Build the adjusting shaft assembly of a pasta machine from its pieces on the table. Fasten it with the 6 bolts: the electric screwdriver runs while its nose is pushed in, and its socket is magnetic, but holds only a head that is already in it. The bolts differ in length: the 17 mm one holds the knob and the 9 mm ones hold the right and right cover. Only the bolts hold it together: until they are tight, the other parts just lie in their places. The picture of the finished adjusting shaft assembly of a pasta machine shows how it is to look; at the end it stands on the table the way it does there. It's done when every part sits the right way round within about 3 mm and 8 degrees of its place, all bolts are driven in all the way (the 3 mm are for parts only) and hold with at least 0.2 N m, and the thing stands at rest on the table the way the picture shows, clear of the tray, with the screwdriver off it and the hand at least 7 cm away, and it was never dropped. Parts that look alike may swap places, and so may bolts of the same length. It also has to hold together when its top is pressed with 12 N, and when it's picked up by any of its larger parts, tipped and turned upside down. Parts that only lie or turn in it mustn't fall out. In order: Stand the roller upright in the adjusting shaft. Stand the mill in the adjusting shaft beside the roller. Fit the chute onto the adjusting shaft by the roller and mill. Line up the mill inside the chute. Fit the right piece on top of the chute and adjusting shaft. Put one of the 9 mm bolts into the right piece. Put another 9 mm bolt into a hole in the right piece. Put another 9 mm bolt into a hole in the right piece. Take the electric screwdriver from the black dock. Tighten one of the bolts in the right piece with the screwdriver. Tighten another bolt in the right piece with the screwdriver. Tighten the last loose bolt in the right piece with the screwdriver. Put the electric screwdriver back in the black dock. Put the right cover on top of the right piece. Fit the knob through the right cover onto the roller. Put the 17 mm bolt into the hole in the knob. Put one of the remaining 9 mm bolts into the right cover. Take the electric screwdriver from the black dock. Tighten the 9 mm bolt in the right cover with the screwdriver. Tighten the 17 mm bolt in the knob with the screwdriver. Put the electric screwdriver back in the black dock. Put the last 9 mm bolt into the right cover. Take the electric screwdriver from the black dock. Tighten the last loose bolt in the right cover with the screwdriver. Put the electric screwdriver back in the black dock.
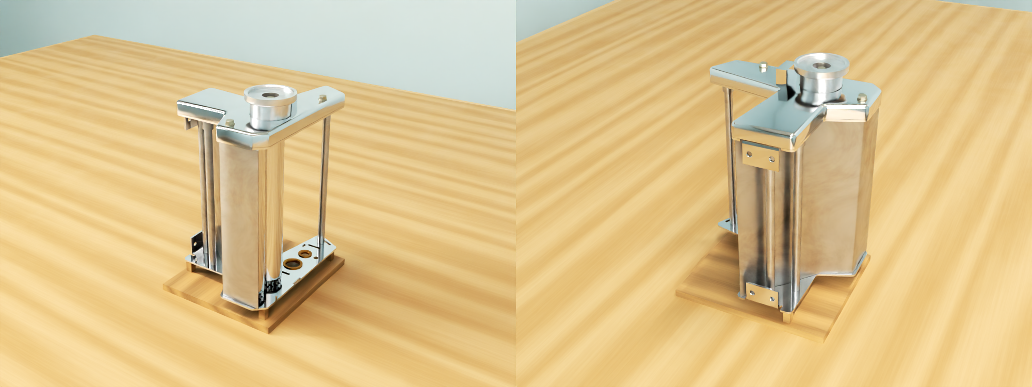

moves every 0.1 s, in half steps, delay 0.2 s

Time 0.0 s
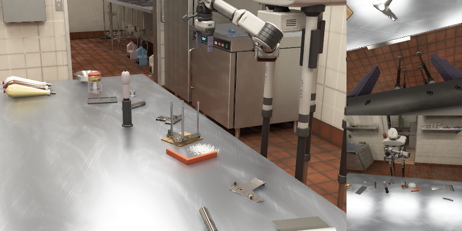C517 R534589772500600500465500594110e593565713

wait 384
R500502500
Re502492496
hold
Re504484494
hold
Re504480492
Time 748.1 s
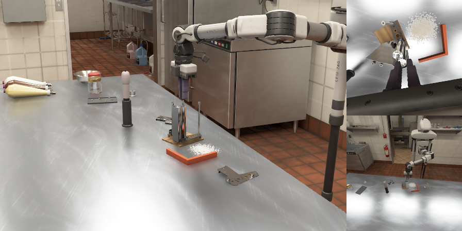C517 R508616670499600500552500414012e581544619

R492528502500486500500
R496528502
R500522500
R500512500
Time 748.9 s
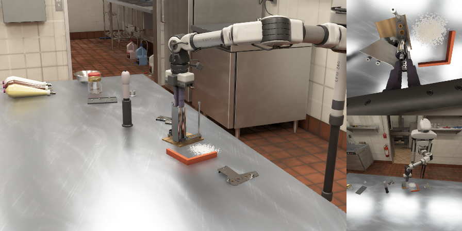C517 R504624671500600501566501425012e579549622

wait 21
R500500500500500500488
hold
hold
hold
hold
hold
hold
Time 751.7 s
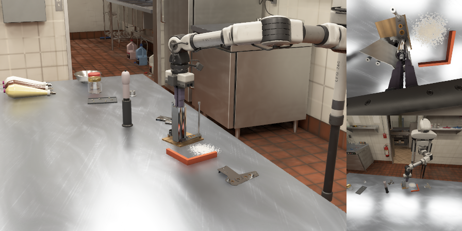C517 R504624671500600501566501424006e579549622

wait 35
R498500498
hold
hold
hold
R498500500
hold
hold
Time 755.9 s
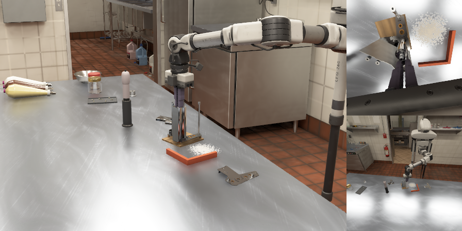C517 R504624671500600501566501424006e579549622

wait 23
R500500498500500500514
R500500498500500500506
hold
R500500500
hold
hold
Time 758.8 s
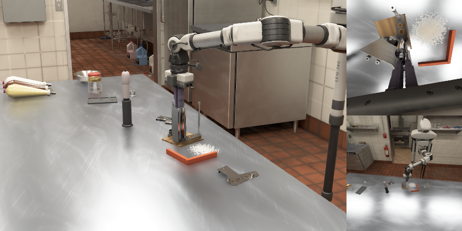C517 R504624670500600501566501424007e579549622

hold
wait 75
R500498500
R500494500
R502482500
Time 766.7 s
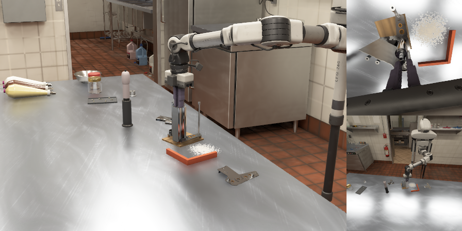C517 R504624670500600500566501424012e579549622

R504470500
R508466500500510500500
R514472500500520500500
R520480497500528500500
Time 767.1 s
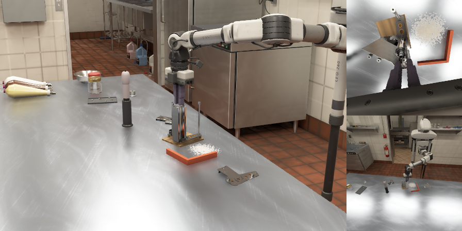C517 R504621670500600500566501424012e579547622

R520484497500532500500
R518488497500530500500
R516492497498526498500
R510496498500516498500
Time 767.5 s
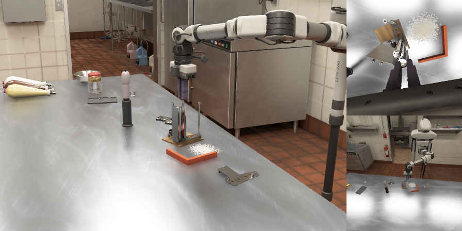C517 R508616670499600500550501413012e582544619

hold
R502500500500500500500
hold
hold
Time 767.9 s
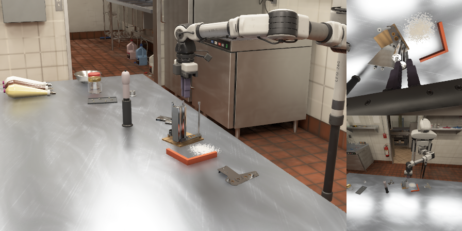C517 R510615670500600500539500408012e583543617

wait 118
R500500500500500500505
R504498492500498500500
R509496480500496500509
R523502459502486500500
R536516439504474500518
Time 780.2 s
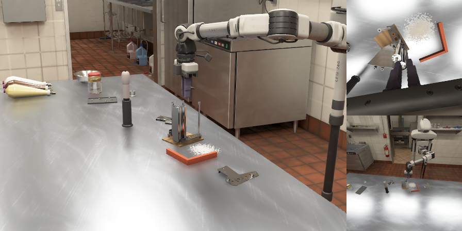C517 R511615669500600500539500408012e583543617

R545528422504464500500
R549532416504456500514
R549534412506450500500
R547536410508446498515
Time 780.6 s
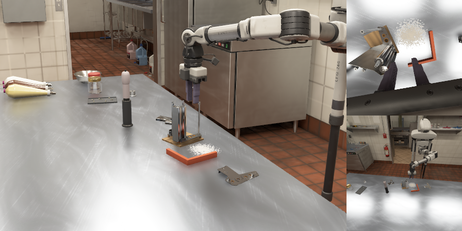C517 R518617657500600502555502416033e592543607

R547536410508442498500
R545536410506440498515
R545534410506438500500
R547534412506438500514e575516460
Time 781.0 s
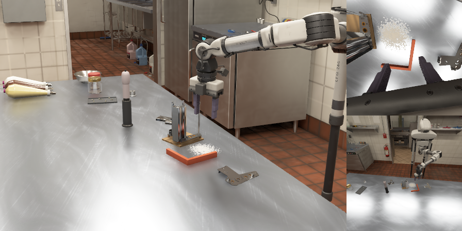C517 R528625638498600507583505445061e607544594

R549532410508440498500
R549532410508442498512
R549536412506444500500
R549538414504448500507
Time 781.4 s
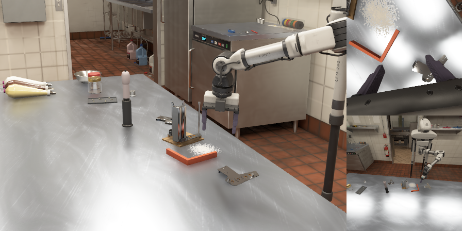C517 R538632619495599510599506488089e623547586

R545536418504454498500
R542534425504462500503
R536528439502472500500
R526520453502484500500
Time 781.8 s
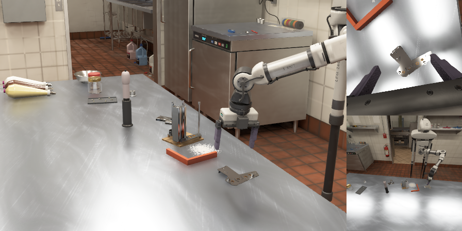C517 R549640600491599512596505527107e637550581

R515510473502492500500
R506504490
hold
hold
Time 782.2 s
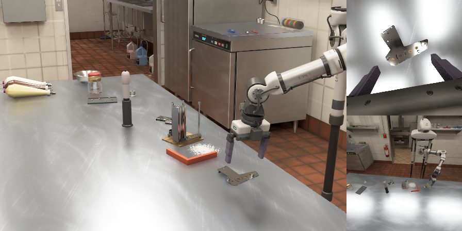C517 R555645590489599513591504541110e644552580

R500500500
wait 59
R498510500
R496524500
R494536500498498498500
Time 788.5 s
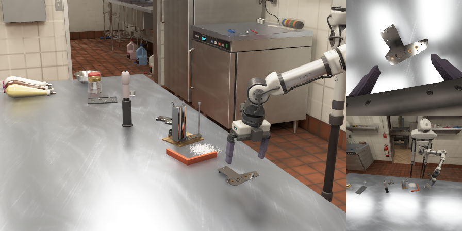C517 R555645590489599513591505541110e644552580

R492540500
R494538502
R496534502
R496530502
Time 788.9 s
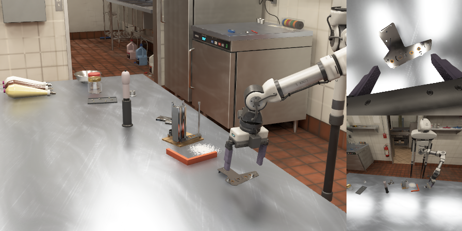C517 R553651590490599512591504542110e641556580

R498526502
R498522502
R498520502
R498512502
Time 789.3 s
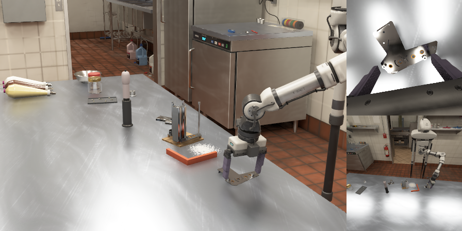C517 R553658590490599512591504542110e639560580

hold
R500500500
R500500500500498500460
R500500500500498500460
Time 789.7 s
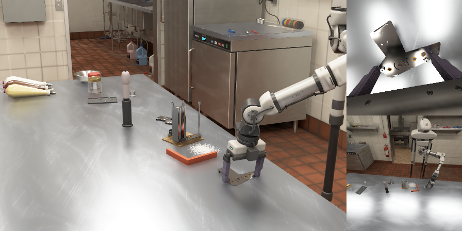C517 R552661591490599512591504542110e638561580

R500500500500500500460
R500500500500500500460
R500500500500500500490
R500500500500500500490
